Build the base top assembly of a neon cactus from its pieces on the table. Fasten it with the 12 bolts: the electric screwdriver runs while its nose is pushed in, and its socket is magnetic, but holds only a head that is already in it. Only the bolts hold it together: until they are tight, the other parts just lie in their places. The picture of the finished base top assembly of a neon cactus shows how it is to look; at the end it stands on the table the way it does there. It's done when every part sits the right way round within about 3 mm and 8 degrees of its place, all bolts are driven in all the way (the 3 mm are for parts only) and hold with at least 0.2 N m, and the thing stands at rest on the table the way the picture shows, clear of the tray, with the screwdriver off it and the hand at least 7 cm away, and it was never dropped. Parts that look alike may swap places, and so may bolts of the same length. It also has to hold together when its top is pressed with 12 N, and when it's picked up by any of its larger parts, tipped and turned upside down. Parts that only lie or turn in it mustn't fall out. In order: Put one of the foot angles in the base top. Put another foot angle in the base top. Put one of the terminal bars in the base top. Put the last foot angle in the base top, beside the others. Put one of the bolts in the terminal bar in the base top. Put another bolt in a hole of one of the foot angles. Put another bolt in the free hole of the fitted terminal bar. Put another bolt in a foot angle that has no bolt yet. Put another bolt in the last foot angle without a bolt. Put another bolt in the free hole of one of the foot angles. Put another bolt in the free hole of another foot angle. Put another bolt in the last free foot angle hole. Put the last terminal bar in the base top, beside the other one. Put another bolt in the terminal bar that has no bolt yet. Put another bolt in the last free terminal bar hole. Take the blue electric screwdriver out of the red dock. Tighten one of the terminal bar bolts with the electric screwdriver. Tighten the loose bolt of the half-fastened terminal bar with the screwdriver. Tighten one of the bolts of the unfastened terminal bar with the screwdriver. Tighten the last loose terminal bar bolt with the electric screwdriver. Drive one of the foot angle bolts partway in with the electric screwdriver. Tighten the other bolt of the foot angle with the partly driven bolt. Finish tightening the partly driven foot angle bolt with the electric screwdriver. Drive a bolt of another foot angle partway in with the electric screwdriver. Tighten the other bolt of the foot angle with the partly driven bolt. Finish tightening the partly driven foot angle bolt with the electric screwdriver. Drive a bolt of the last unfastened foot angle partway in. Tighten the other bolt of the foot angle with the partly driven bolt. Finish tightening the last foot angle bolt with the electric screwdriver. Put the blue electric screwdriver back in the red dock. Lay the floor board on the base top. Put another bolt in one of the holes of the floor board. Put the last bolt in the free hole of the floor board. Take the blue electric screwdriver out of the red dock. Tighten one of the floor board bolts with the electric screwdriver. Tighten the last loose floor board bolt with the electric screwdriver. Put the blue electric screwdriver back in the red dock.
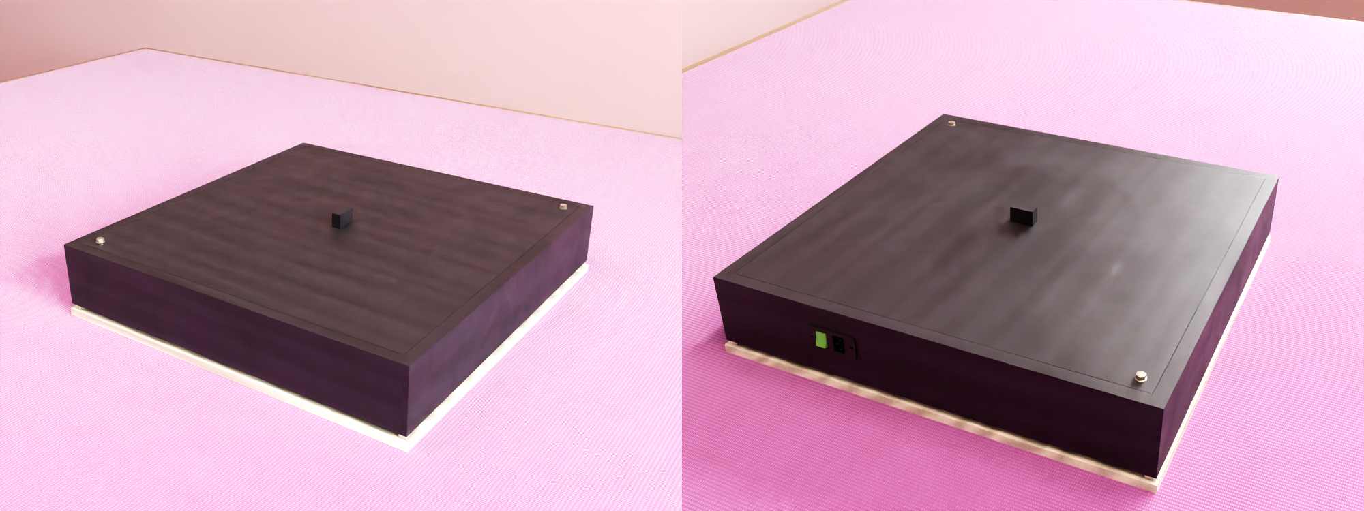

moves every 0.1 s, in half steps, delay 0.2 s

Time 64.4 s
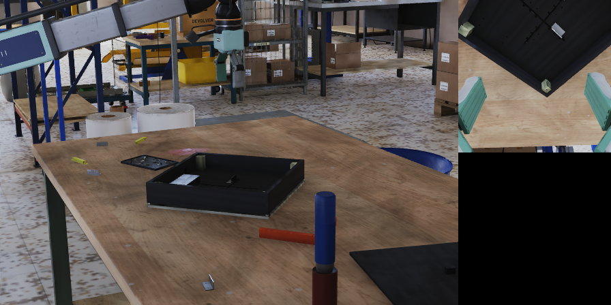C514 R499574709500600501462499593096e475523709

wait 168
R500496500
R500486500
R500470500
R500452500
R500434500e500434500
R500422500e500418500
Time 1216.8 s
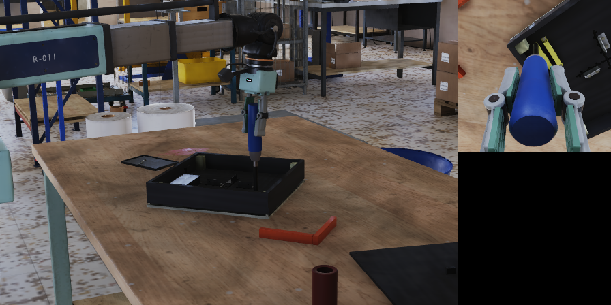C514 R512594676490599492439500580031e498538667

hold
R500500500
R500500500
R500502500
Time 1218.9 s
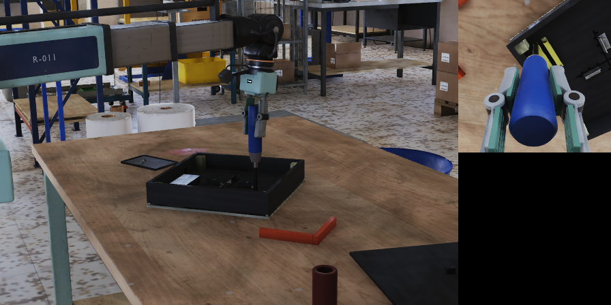C514 R512595677490599492439500580031e498539667

hold
hold
hold
hold
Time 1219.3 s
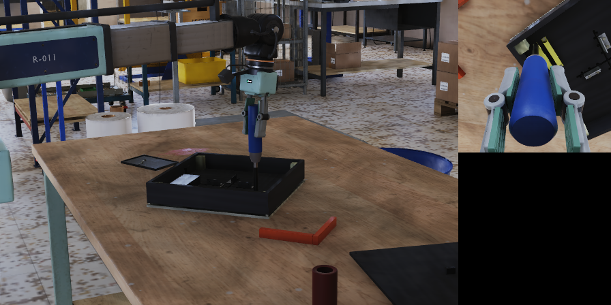C514 R512595677490599492439500580031e498539667

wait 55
R500498500
R500496500
R500494500
R500492500
R502490501
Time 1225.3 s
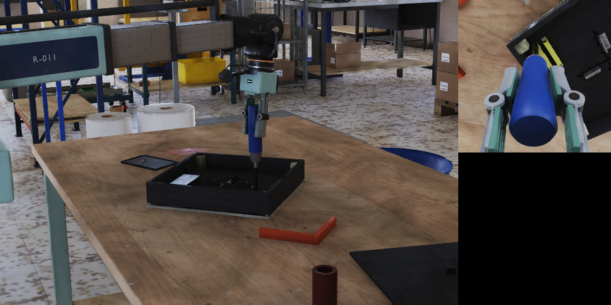C514 R513595677490599492439500580031e498539667

R503492502
R506494506
R509496508
R511496509
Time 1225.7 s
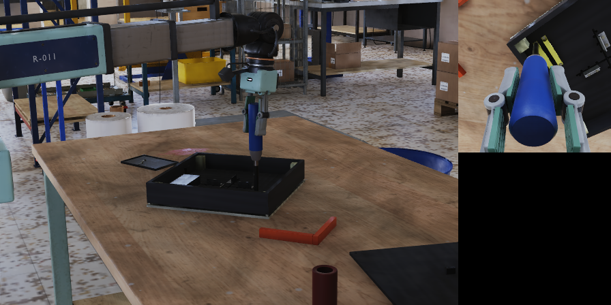C514 R513594677490599492439500580031e498538667

R509498508
hold
R503498502
R502498501
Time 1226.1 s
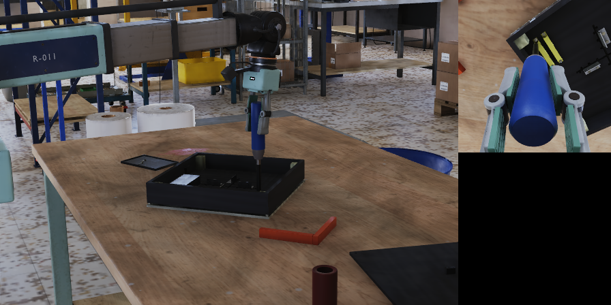C514 R514593678490599492439500580031e500538668

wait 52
R498498499
R492498498
R488498498
R484498496
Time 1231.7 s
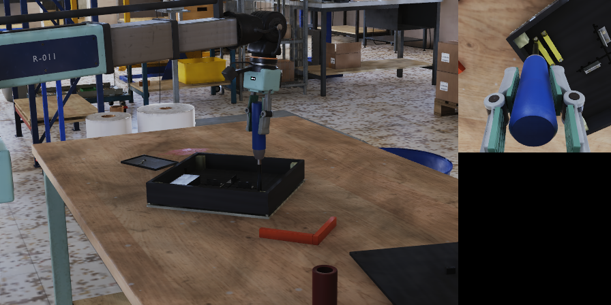C514 R515593678490599492439500580031e500538669

R484498496
R484498496
R483498497
R485500498
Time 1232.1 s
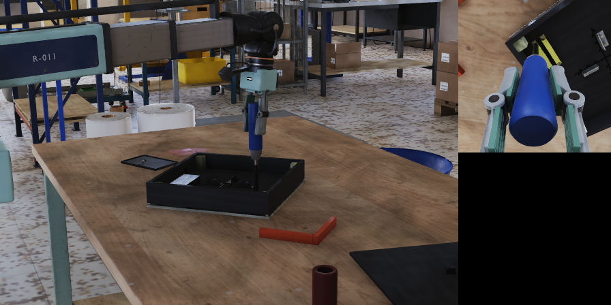C514 R512593678490599492439500580031e498538668

R488502498
R491502500
hold
hold
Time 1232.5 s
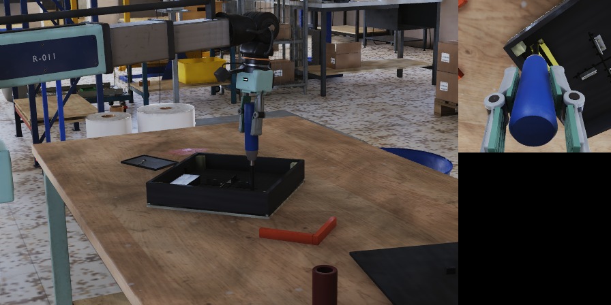C514 R510594677490599492439500580031e496538667

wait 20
R501500498
R501502498
R501506498
R500506500
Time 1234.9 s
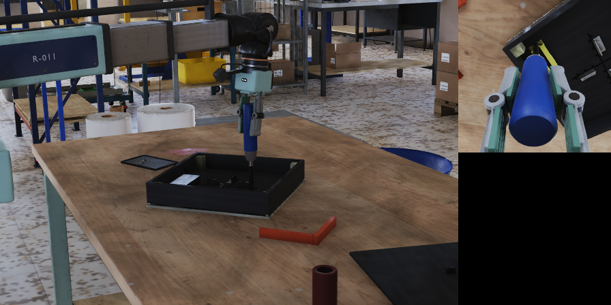C514 R510594677490599492439500580031e495538667

R500506500
R500504500
R500504500
R500504500
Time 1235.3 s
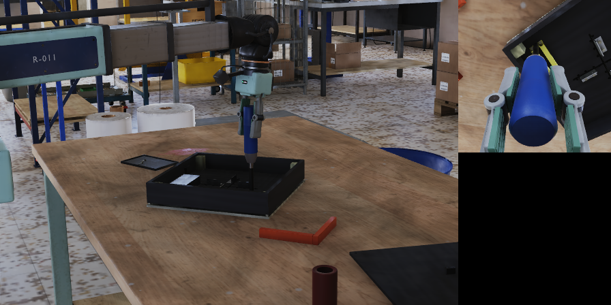C514 R510595677490599492439500580031e496539667

hold
R500502500
hold
hold
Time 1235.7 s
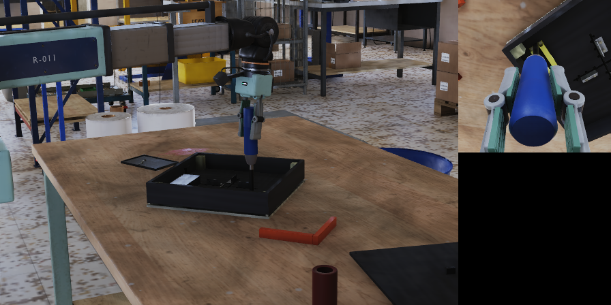C514 R510596677490599492439500580031e496540667

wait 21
R501498498
hold
hold
hold
hold
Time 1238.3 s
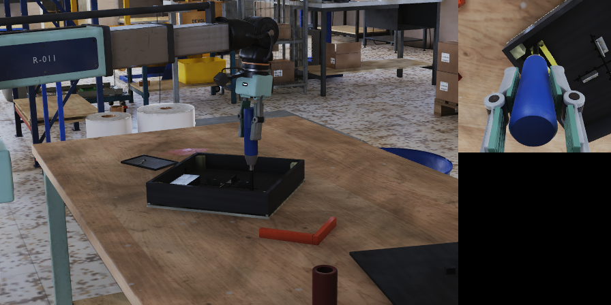C514 R510596677490599492439500580031e496540667

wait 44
R502498501
hold
hold
hold
R503498499
hold
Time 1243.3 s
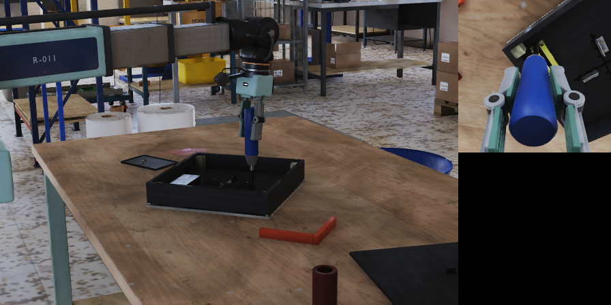C514 R510596677490599492439500580031e496540667

hold
hold
hold
hold
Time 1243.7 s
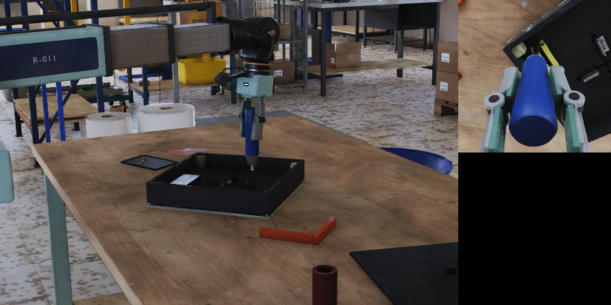C514 R511596677490599492439500580031e496540667

hold
hold
hold
hold
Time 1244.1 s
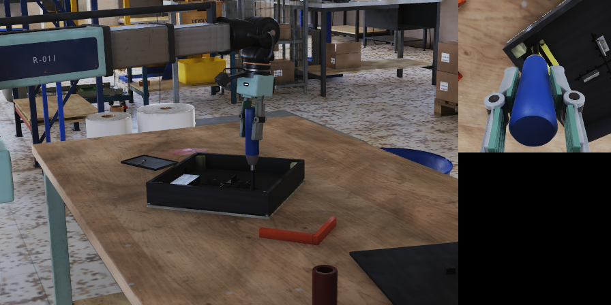C514 R511596677490599492439500580031e496540667

hold
hold
hold
hold
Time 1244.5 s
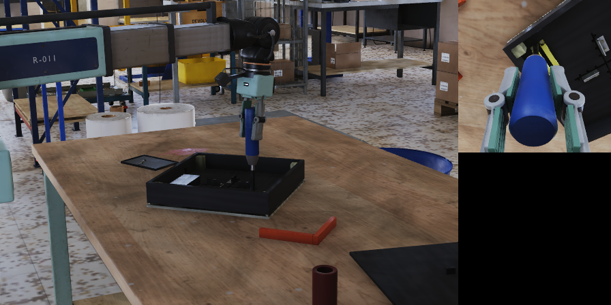C514 R511596677490599492439500580031e496540667

hold
hold
hold
hold
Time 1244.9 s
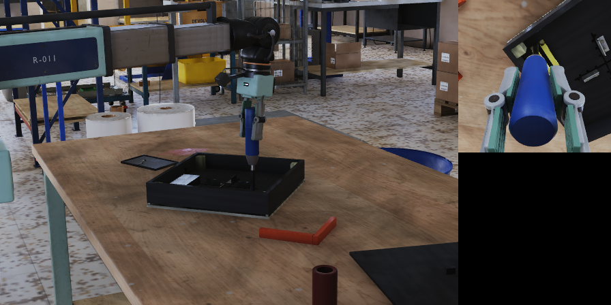C514 R511596677490599492439500580031e496540667

hold
hold
hold
hold
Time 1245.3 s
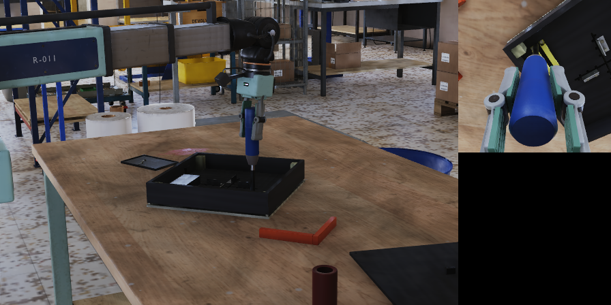C514 R511596677490599492439500580031e496540667

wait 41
R498496499
R497492501
R497488501
R499484502
R502482504
R509484505
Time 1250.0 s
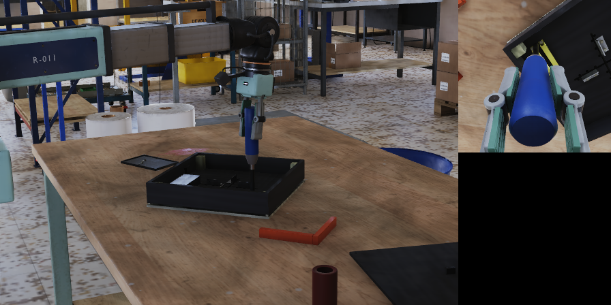C514 R510596677490599492439500580031e496540667

R513488505
R518494505
R520496505
R517498503
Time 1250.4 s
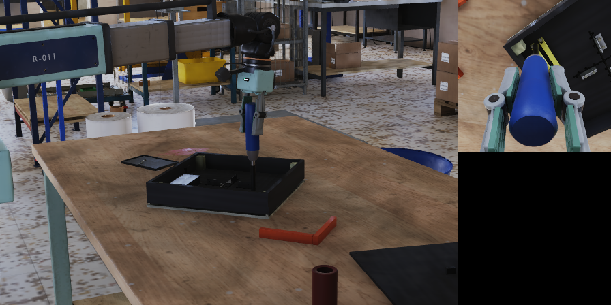C514 R511594678490599492439500580031e497538668

R513498501
hold
R505498498
hold
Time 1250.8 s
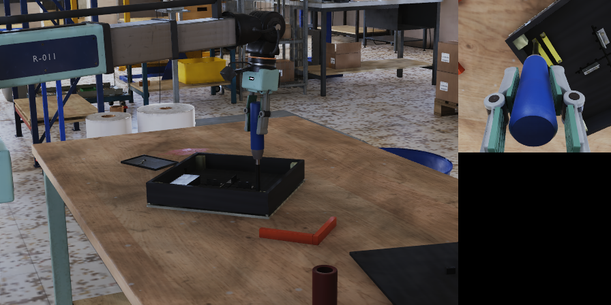C514 R514593678490599492439500580031e500538669

hold
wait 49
R497500498
R496500495
R492500493
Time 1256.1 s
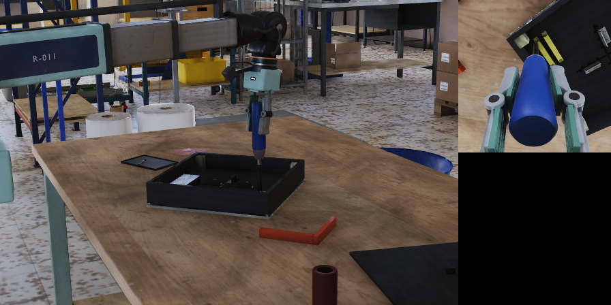C514 R515593678490599492439500580031e500538668

R491500492
R491500492
R492500493
R496500495
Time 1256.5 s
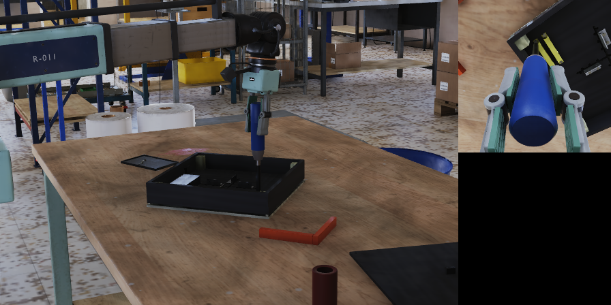C514 R514594677490599492439500580031e499538668

hold
hold
hold
hold
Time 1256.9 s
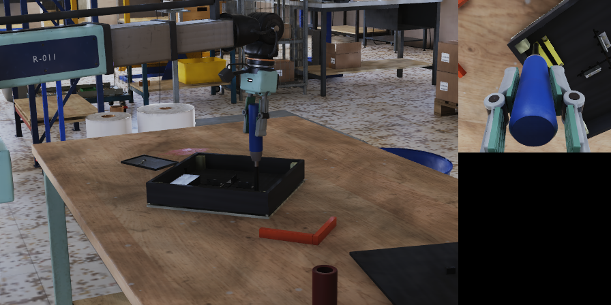C514 R513594676490599492439500580031e498538667

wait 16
R500500500
hold
R500502500
hold
hold
R498500499
R498502499
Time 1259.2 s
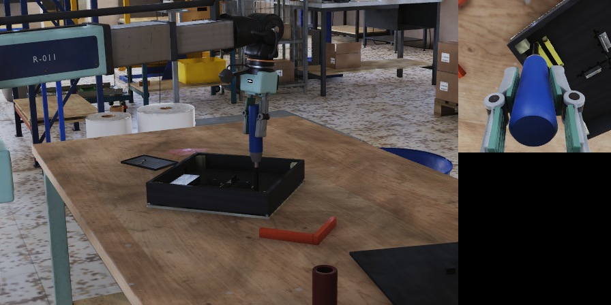C514 R513595676490599492439500580031e498539667

hold
R500502500
hold
hold
hold
